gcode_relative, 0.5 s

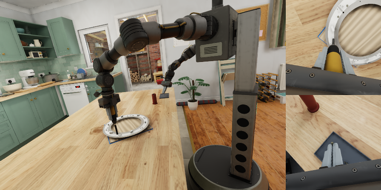R 559 -77 48, 11 61 -79, 98 -18 0, 2. L 433 651 136, 0 0 -100, 0 -100 0, 30. Base. Camera -186 1061 440, 65 -71 -28, -76 -63 -15

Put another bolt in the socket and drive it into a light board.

T1 G91 G1 X0.0 Y0.0 Z0.0 A0.0 B0.0 C0.0 S0.0
T2 G91 G1 X5.2 Y-4.8 Z21.8 A0.0 B0.0 C0.0 S1.3
